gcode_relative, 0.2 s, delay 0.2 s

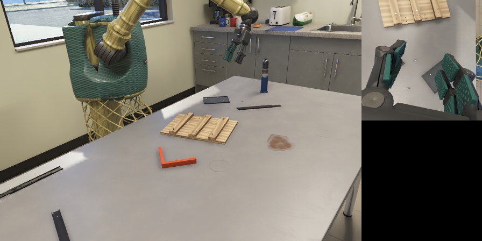R 758 -224 1023, -33 -41 -85, -77 64 -1, 60. Base. Camera 831 -1718 1374, -22 88 -42, 98 21 -6

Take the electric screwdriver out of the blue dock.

G91 G1 X26.3 Y38.8 Z0.9 A3.3 B-3.0 C-2.7 S68.8
